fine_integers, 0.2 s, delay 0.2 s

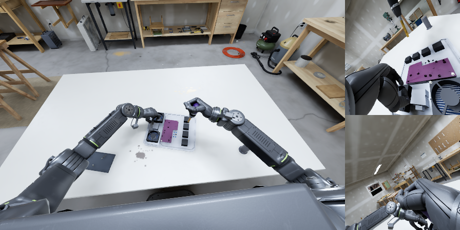R 429 -82 1066, -16 98 -10, 95 18 27, 0, tips 29 55 86, 17 32 56, 5 30 59, -7 24 57, -17 24 56. L 539 53 837, 6 -17 -98, -33 93 -18, 2, tips 15 -28 91, 15 -51 91, 5 -36 62, -9 -34 55, -18 -33 50. Base. Head -6 54. Camera 127 -8 1454, 58 -6 -81, -10 -99 0
42897,-8206,106579,-9871,-15471,-12422,0,2908,5471,8578,1686,3237,5629,456,3032,5853,-750,2440,5678,-1748,2366,5566,53923,5328,83720,-5327,30518,-2756,247,1457,-2825,9070,1507,-5063,9119,484,-3600,6235,-855,-3374,5525,-1779,-3259,5019,0,0,0,-1036,9419

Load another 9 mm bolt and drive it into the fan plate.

43903,-4283,106353,-11539,-13990,-14842,0,2908,5672,8377,1593,3823,4651,421,3734,4371,-858,3433,4287,-1876,3459,3800,53911,5350,83721,-5327,30518,-2783,217,1466,-2841,8985,1492,-5049,9108,471,-3612,6259,-861,-3428,5485,-1756,-3252,5025,-3,-8,2,-1038,9432
